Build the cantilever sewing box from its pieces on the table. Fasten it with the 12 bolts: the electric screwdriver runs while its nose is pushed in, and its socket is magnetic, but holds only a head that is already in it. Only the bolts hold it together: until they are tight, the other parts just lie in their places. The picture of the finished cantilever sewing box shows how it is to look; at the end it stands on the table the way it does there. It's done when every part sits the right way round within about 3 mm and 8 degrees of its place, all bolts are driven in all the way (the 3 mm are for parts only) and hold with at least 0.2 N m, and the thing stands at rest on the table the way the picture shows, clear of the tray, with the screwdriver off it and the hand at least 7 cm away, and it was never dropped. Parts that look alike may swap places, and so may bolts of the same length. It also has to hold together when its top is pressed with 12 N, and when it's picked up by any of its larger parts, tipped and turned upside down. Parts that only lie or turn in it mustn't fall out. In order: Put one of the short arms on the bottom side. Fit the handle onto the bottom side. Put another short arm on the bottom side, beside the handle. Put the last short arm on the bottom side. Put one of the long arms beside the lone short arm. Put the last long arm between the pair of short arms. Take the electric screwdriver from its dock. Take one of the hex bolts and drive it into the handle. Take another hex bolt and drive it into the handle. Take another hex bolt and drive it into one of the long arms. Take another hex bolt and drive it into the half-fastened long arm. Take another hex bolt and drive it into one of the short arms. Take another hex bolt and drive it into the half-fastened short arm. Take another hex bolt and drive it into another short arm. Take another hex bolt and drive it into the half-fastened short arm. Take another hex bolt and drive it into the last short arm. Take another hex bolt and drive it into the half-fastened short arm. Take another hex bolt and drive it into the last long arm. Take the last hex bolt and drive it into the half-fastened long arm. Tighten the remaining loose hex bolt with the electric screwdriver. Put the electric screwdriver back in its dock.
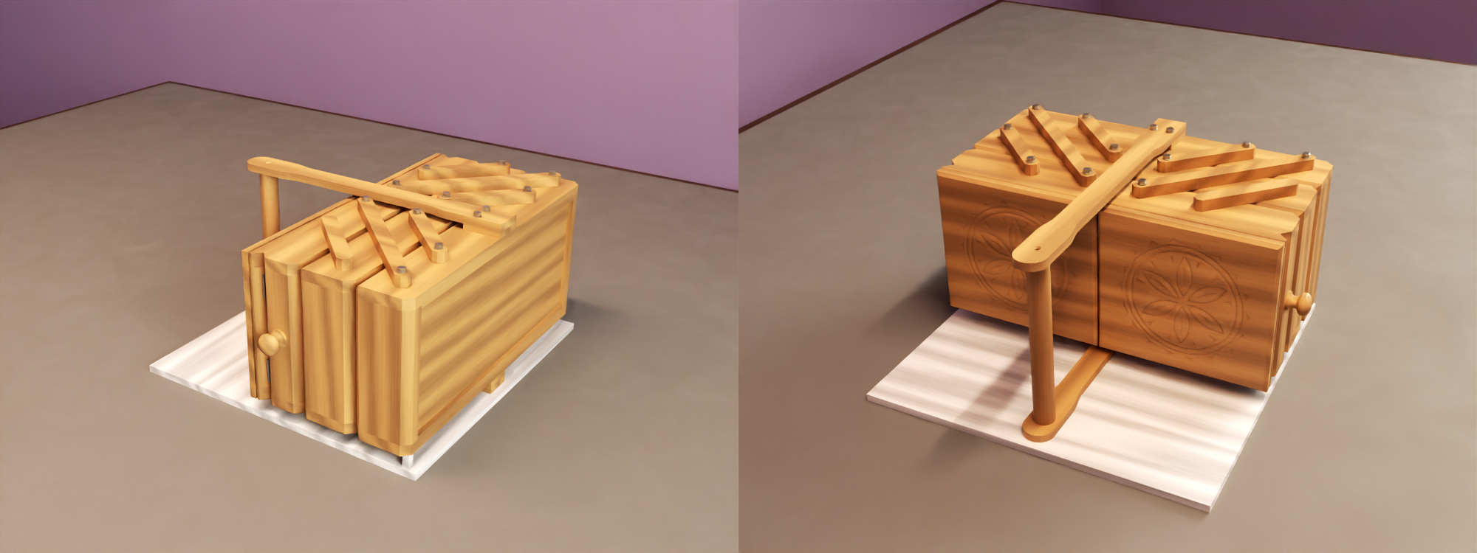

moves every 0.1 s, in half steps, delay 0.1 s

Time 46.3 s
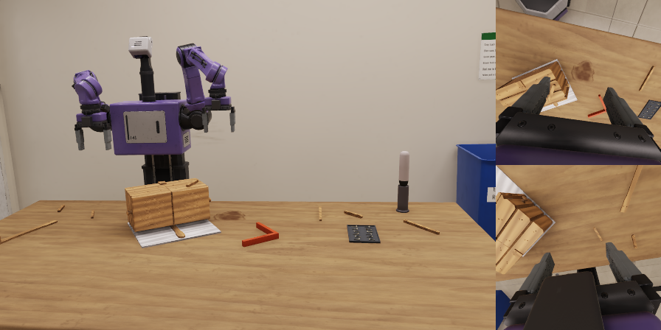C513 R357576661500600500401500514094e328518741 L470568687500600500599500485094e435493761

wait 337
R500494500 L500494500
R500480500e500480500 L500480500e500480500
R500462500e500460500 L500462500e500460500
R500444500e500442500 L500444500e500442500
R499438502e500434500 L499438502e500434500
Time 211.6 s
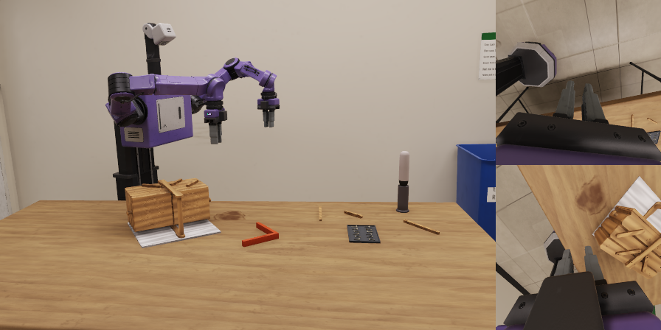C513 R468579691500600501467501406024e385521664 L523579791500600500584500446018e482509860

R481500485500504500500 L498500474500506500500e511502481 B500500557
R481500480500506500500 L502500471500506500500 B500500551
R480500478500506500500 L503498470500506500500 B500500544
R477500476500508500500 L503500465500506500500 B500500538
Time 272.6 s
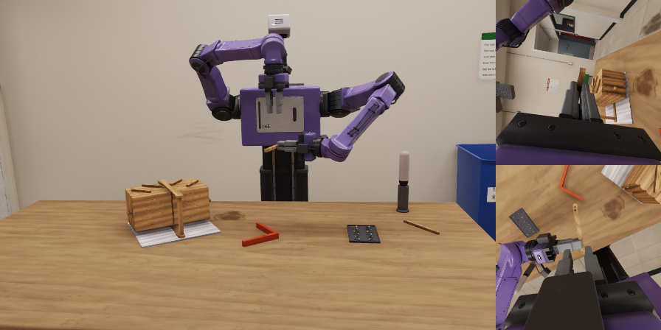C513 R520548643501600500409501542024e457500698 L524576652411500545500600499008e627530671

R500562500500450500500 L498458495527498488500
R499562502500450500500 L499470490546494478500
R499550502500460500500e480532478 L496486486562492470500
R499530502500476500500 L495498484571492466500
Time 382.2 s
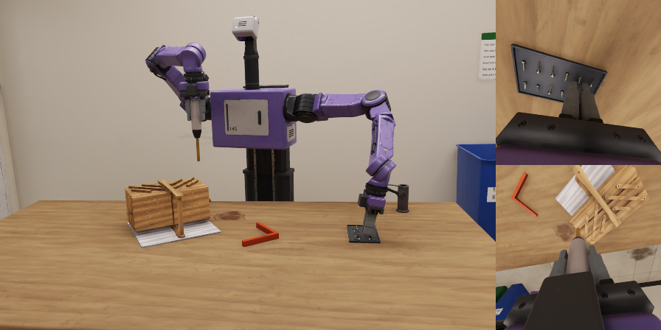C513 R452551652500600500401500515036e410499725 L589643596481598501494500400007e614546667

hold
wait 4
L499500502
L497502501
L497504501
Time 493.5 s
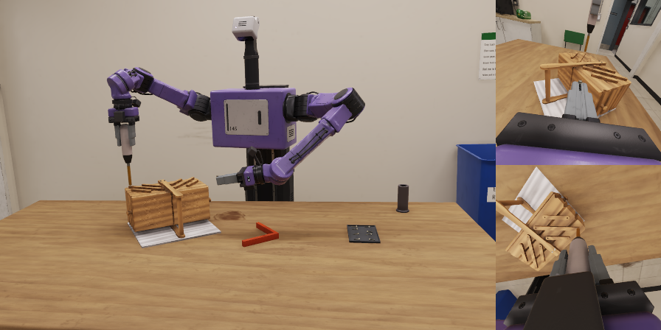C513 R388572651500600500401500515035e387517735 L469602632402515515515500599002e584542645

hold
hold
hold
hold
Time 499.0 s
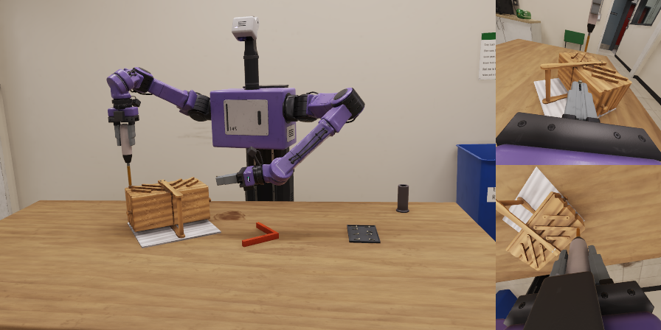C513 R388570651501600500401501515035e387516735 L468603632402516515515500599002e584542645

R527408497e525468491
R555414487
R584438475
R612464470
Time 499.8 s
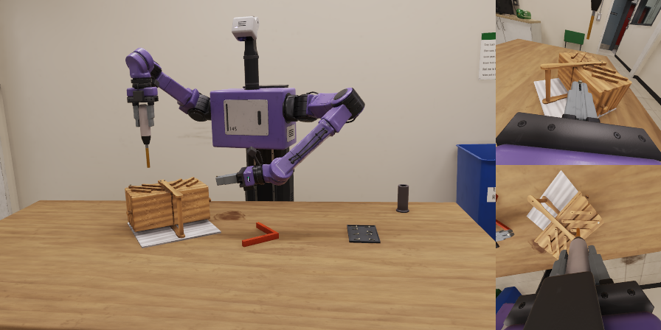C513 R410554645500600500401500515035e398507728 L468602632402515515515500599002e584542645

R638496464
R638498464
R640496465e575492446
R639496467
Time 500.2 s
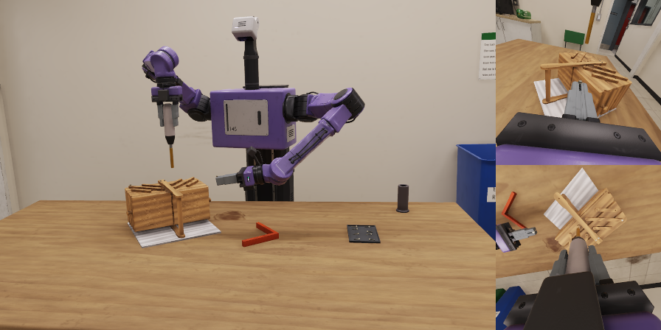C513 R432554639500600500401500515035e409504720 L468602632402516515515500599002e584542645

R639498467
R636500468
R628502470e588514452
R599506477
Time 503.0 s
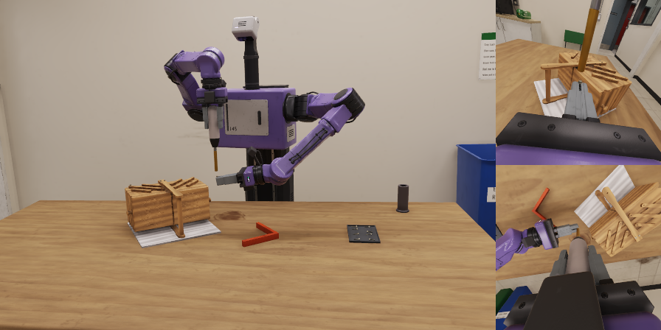C513 R469557631500600500401500515035e431506707 L468602632402515515515500599002e584542645

R500512504
R501514503
R502514501
R500514500
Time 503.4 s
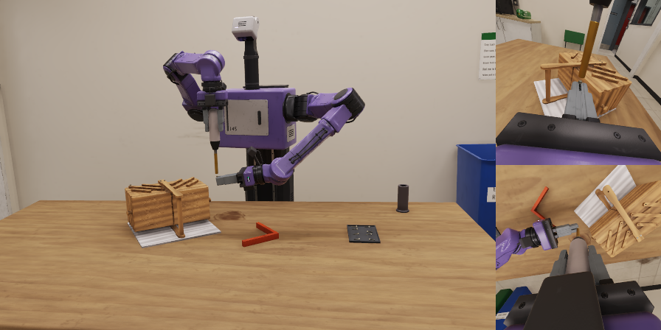C513 R469560631500600500401500515035e431506707 L468602632402515515515500599002e584542645

hold
R499504502
hold
hold
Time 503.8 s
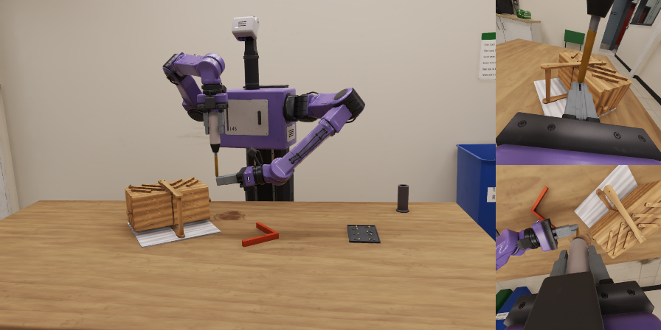C513 R469561631501600500401501515035e430506707 L468603632402516515515500599002e584542645

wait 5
R502506501
R502512501
hold
hold
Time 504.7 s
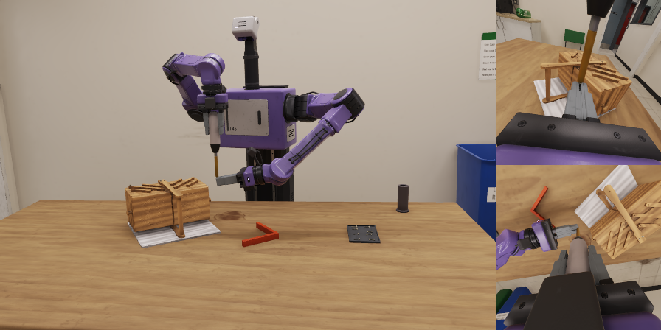C513 R469562631500600500401501515035e430506706 L468603632402516515515500599002e584542645

hold
hold
R502500501
R502494501
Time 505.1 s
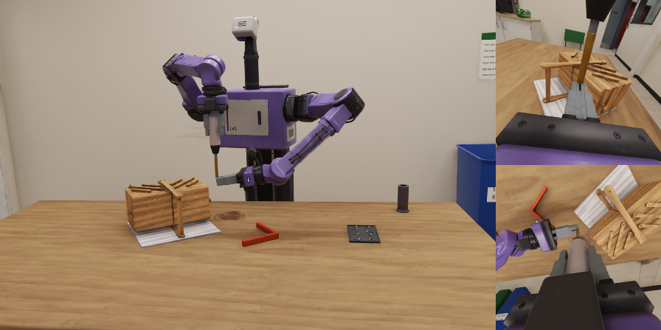C513 R469562631500600500401500515035e430506706 L468603632402516515515500599002e584542645

hold
hold
R501498503
hold
hold
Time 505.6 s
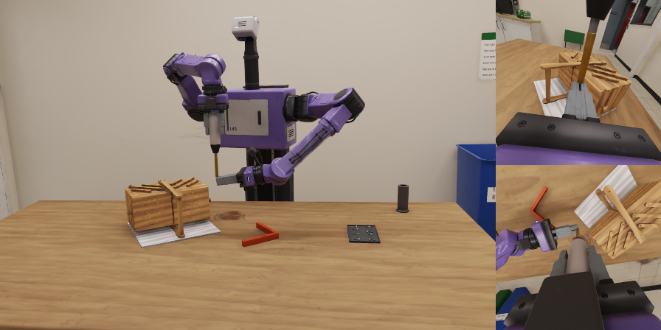C513 R469562631500600500401500515035e431506707 L468603632402516515515500599002e584542645

hold
hold
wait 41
L499498502500500500515
L499498502500500500512
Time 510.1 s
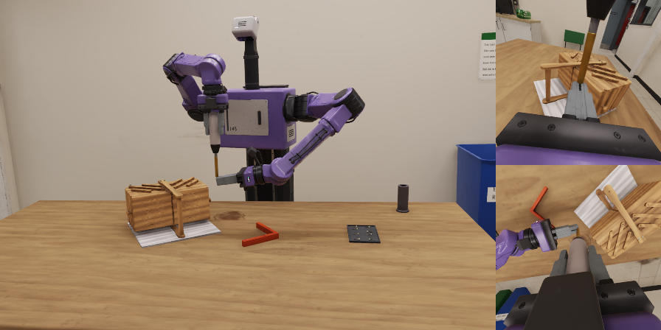C513 R469562631500600500401500515035e430506707 L468603632402516515515500599002e584542645

hold
R500496500
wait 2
L503500499
R496490503 L514498499
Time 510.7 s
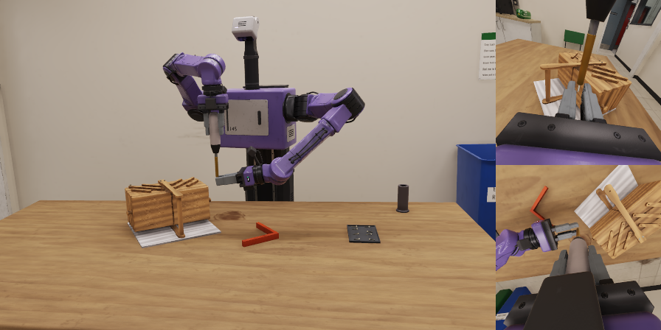C513 R469562631500600500401500515035e430506706 L468602632402516515515500599014e584542645

R487482502 L532496495
R460476506 L565502490499500490500e534468521
R430476512 L594512483498498478500
R400482516e432494529 L616526479496498461500
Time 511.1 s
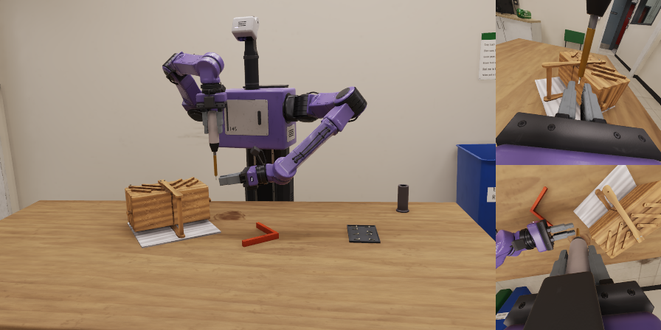C513 R466560632500600500401500515035e428505708 L475603631403518515515500599014e589538648

R382490520 L630538475496498450500
R372494521 L637544475496498441500
R368498521 L643548471493498437500
R369498519e429510539 L646548471494496435500
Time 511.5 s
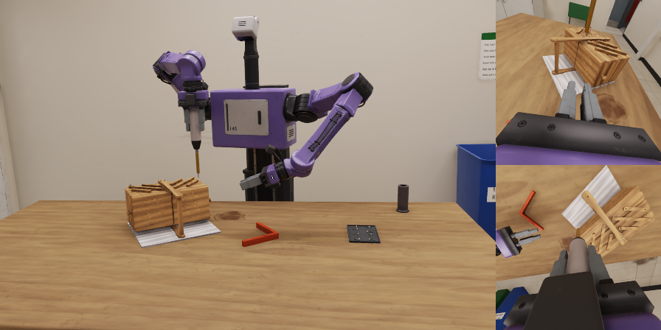C513 R450558634500600500401501515035e418505712 L492607628409539513514499599014e593528653

R370500520 L649548470494496435500
R382508520 L652546469494496435500
R397518517 L652542469493496434500
R428526511 L652540467493498434500
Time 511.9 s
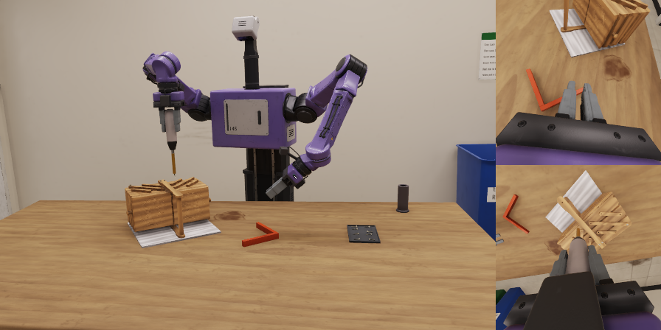C513 R427559637501600500401501515035e405507720 L518616623430571510511497599014e586509659

R460526506 L654540468493498434500
R485518503 L654540468494496435500
L656540469494496435500
L655538471494496435500
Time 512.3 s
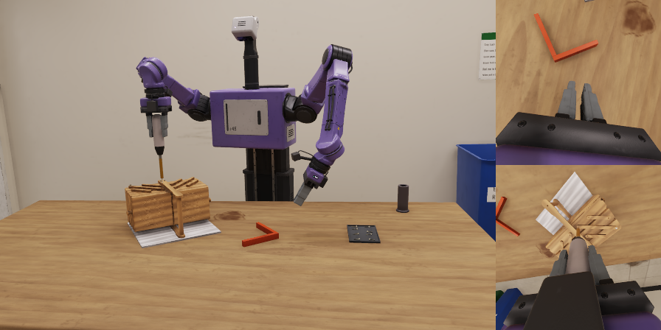C513 R420563638500600500401500515035e403508721 L542623618459591506508497600014e573503660

R499498502 L655536471494498433495
L655534471494498433500
L653534470493498434500
L653532470493498434500
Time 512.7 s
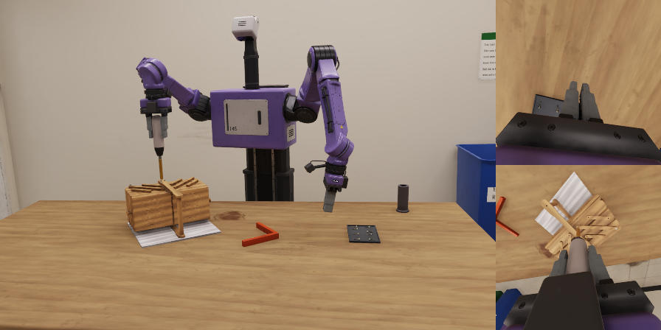C513 R420564638500600500401500515035e402508721 L567629613493600503506498600008e558505656

L651530471493498437500
L632524476494498444500
L606518481495498454500
L568512487497500469500
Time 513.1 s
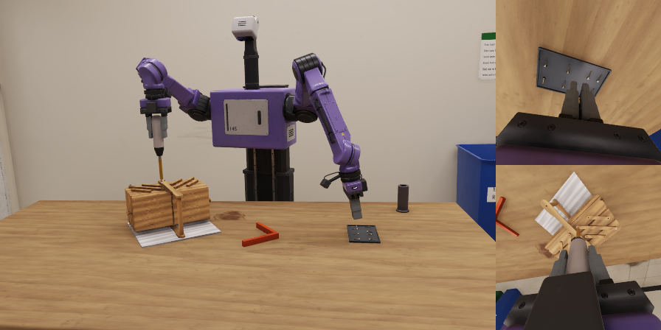C513 R420564638500600500401500515035e402508721 L588634610521598501504499600008e549512651

L536506492
L515502497498500492500
hold
hold
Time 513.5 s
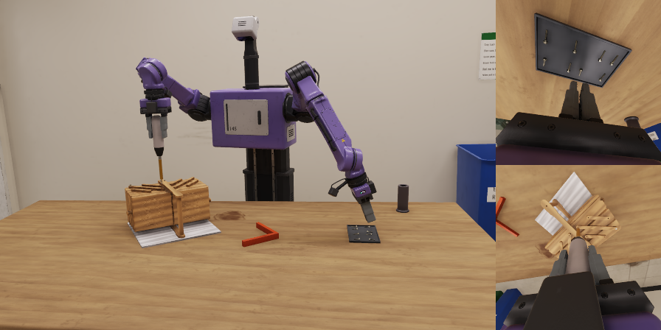C513 R420564638500600500401500515035e402508721 L596635608534594499503500600008e544518649

hold
hold
hold
hold
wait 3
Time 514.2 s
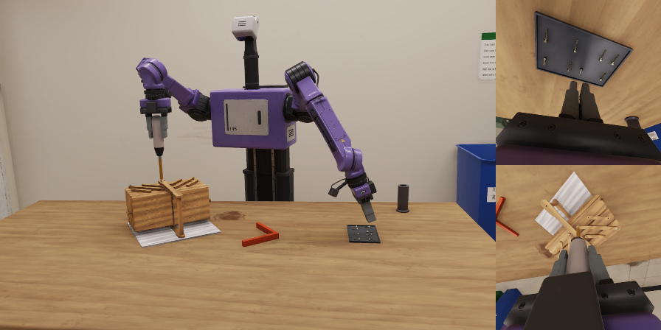C513 R420564638500600500401500515035e402508721 L596635608535594499503500600008e544518649

hold
hold
hold
hold
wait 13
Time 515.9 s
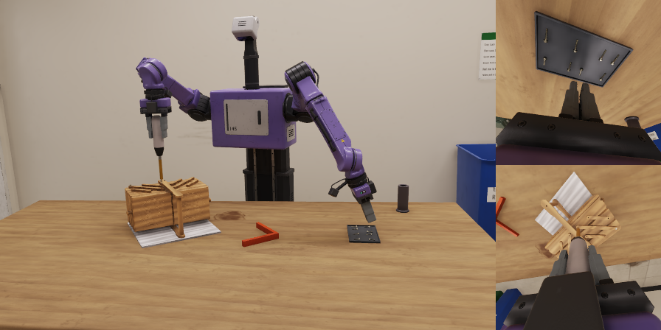C513 R420564638500600500401500515035e402508721 L596635608535594499503500600008e544518649

hold
hold
hold
hold
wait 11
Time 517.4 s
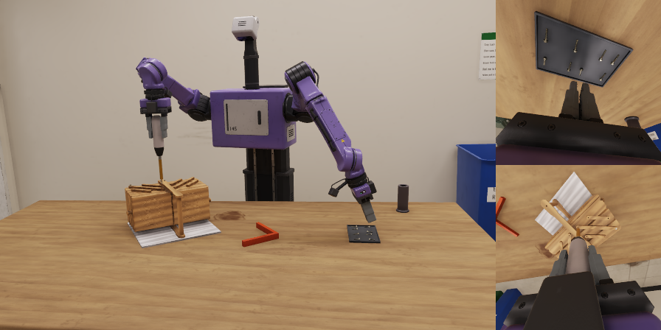C513 R420564638500600500401500515035e402508721 L596635608535594499503500600008e544518649

hold
hold
R501500503 L502510501501502507500
R502504505e492506502 L504524500500506516500
R503510506 L506534501501508523500
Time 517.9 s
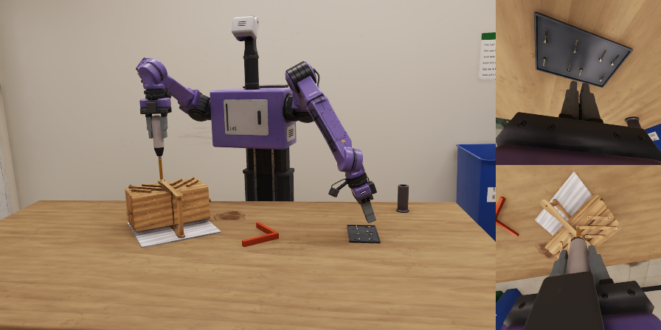C513 R419564639500600500401500515035e402509721 L596636608532595499504500600008e547518648

R504512505 L509538500502510526500
R504514502 L506536501500508521500
R502514501 L504530502
R499514502 L502524501
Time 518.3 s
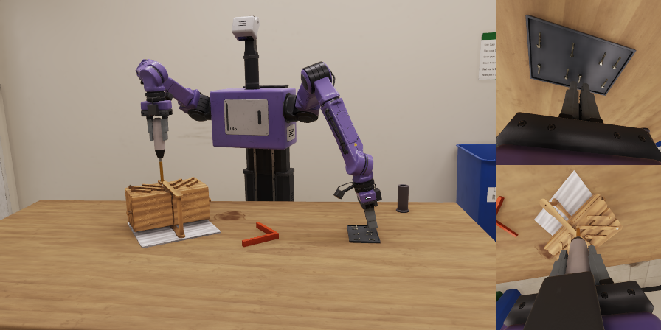C513 R420567639500600500401500515035e401510721 L598642608520598498509500600008e559519647

R499514502 L499522502
R499510502 L499516502
hold
hold
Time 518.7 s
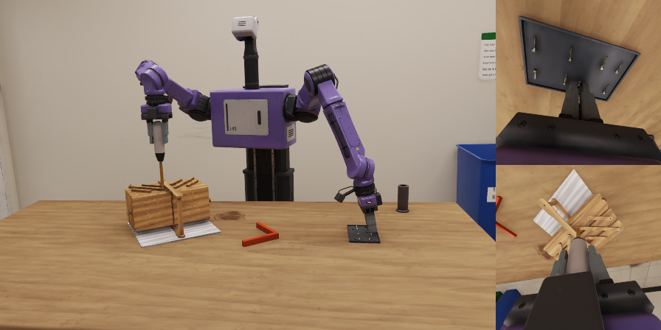C513 R420569639500600500401500515035e401510721 L597645608520598498509500600008e560521646

L502502501500500500503
L502502501500500500503
L502502501500500500496
hold
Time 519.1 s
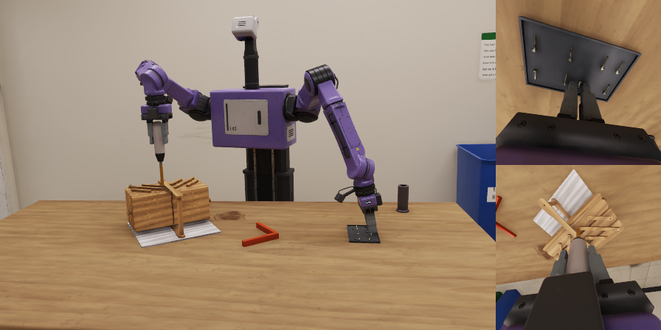C513 R420569639500600500401500515035e400510721 L597645608520598498509500600004e560521646

hold
hold
hold
L500502500
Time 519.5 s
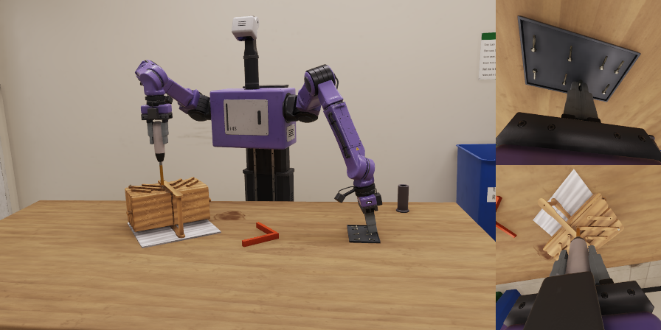C513 R420569639500600500401500515035e400510721 L597645608520598498509500600003e560521646

L498500499
L496502500501500503500
L492502498501500507500
L491504500500500516500
L494504499503500524500
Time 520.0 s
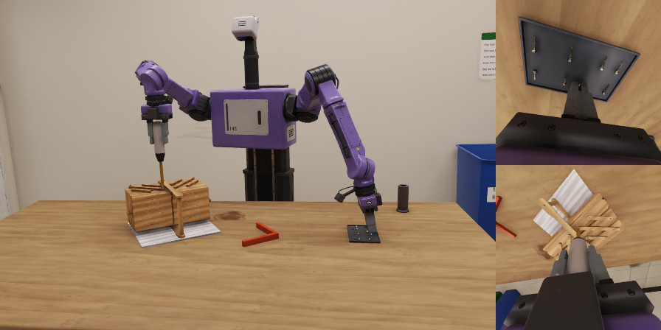C513 R420569639500600500401500515035e400510721 L597645608518598498509500600003e561521646

L496504500502500526500
L498504499501500523500
L500502500500498516500
hold
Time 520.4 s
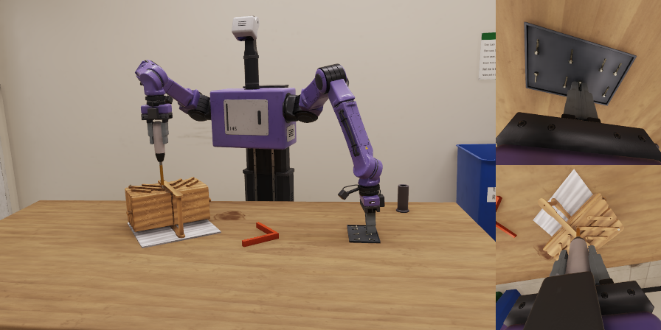C513 R420569639500600500401500515035e401510721 L596646608504600499509500600003e573520648

L500500500501500503500
hold
hold
L502500501500500500495
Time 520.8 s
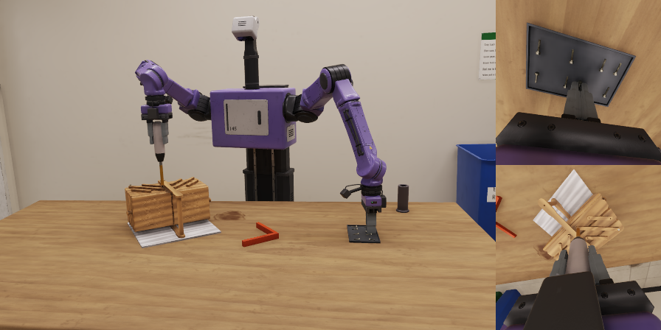C513 R420569639500600500401500515035e401510721 L596646608502600500509500600003e573520648

hold
hold
hold
hold
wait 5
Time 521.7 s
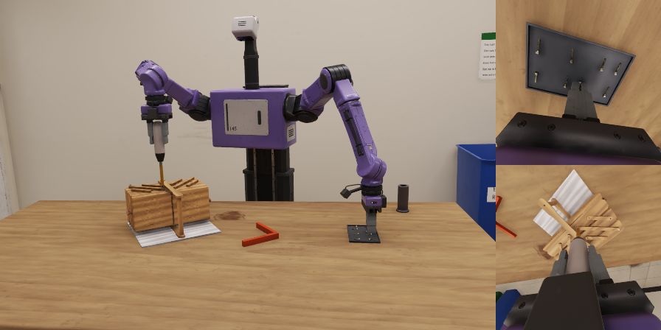C513 R420569639500600500401500515035e401510721 L596646608502600500509500600002e574520648

hold
hold
hold
hold
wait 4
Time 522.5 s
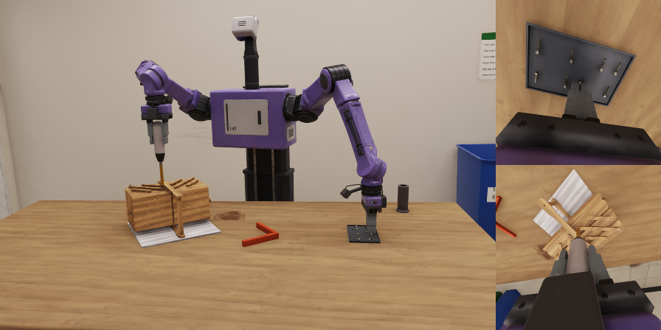C513 R420569639500600500401500515035e401510721 L596646608502600500509500600002e574520648

hold
R500498500
R500502500
R500506500
R502508501
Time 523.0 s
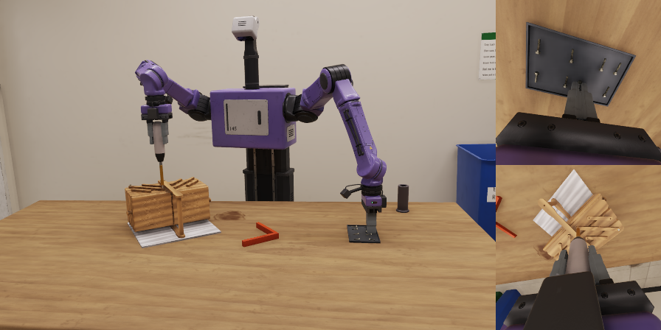C513 R420569639500600500401500515035e400511721 L596646608502600500509500600002e574520648

R502508501
hold
hold
hold
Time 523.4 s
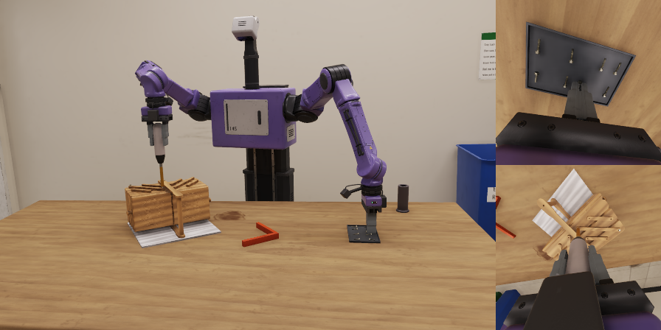C513 R420570639500600500401500515035e400511721 L596646608502600500509500600002e574520648

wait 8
R500504500
R500506500
R498510499
R497510501
hold
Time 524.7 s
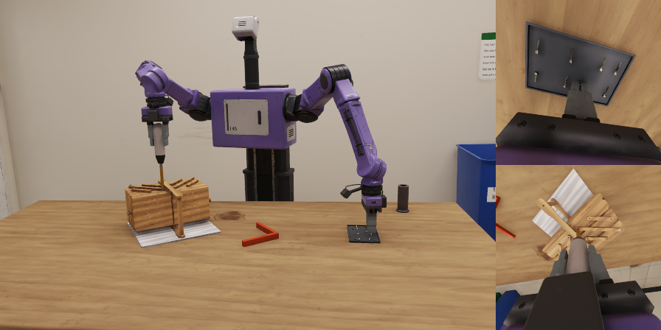C513 R420571639500600500401500515035e400511721 L596646608502600500509500600002e574520648

hold
hold
hold
hold
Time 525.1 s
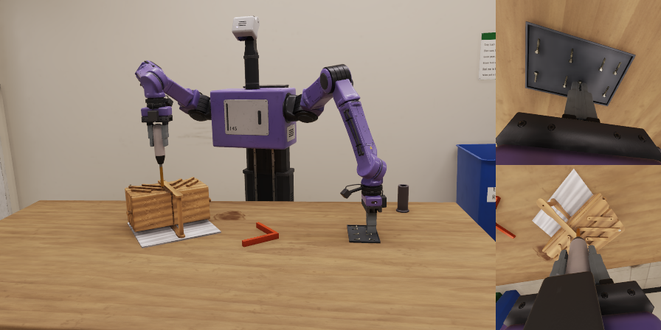C513 R420571639500600500401500515035e400511721 L596646608502600500509500600002e574520648

hold
R500506500
hold
hold
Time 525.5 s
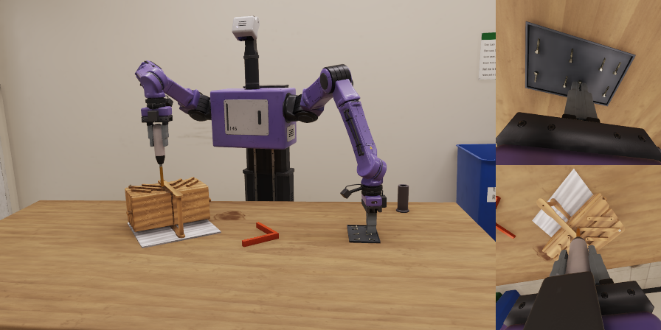C513 R420571639500600500401500515035e400511721 L596646608502600500509500600002e574520648

hold
hold
hold
hold
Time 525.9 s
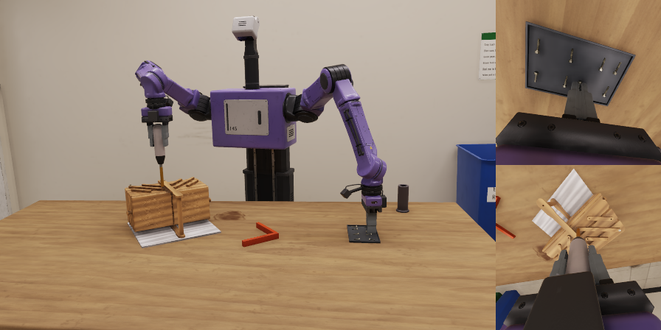C513 R420571639500600500401500515035e400511721 L596646608502600500509500600002e574520648

hold
hold
hold
hold
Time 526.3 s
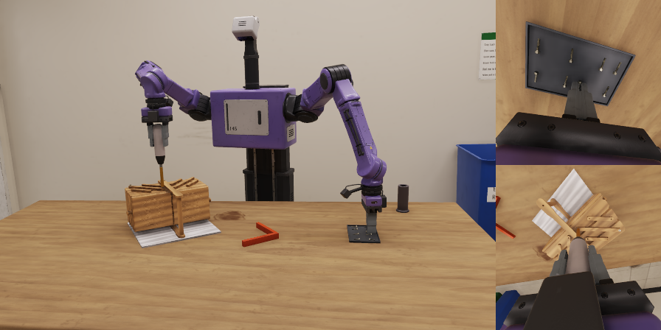C513 R420571639500600500401500515035e400511721 L596646608502600500509500600002e574520648

hold
hold
hold
hold
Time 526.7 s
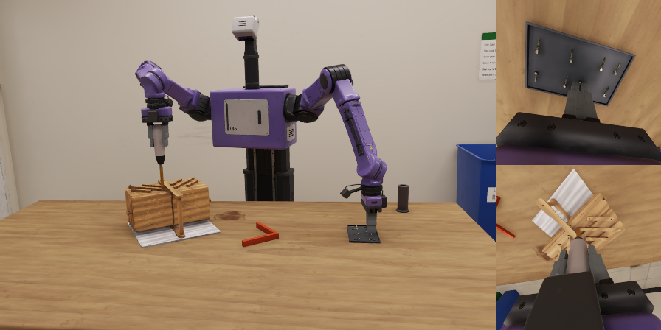C513 R420571639500600500401500515035e400511721 L596646608502600500509500600002e574520648

hold
R500506500 L497492501
R500508500 L497480501
R500510500 L479464505502500505500
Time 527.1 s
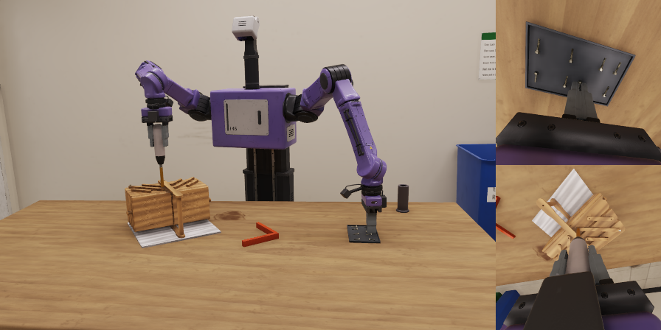C513 R420571639500600500401500515035e400511721 L596646608502600500509500600002e574520648

L452452508501500514500
R498510499 L417450514504500525500
L386454520506502535500
L367460523506502542500
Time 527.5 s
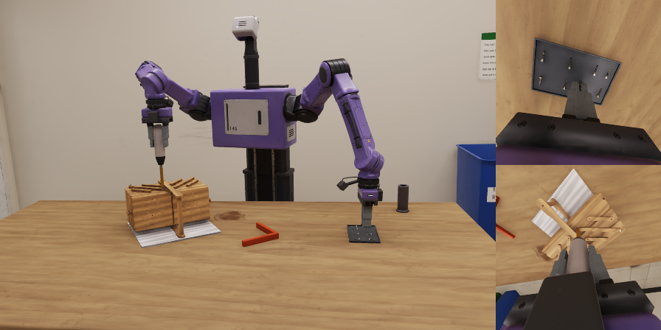C513 R420572639500600500401500515035e400511721 L588638610494600500509500600002e574512652

L357462524506502547500
R500508500 L353462527505502549500
L350460528505502549500
L349460529505502549500
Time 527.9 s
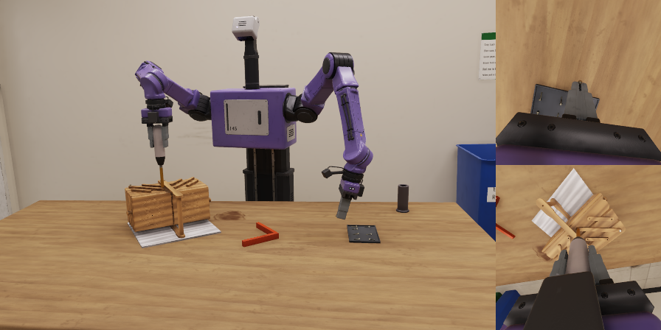C513 R420572639500600500401500515035e400511721 L569633613473596503510499600002e578509656

L350458528505502549500
L350458528505502549500
L352458528507502549500
L352458528507504549500
